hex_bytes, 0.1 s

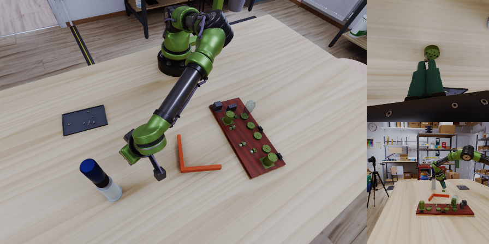R -116 543 256, -32 90 29, -66 1 -75, 5. Camera 588, 6 83 56, 100 -7 0

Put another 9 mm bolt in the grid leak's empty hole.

82F79B7837E07FF7BCEF7
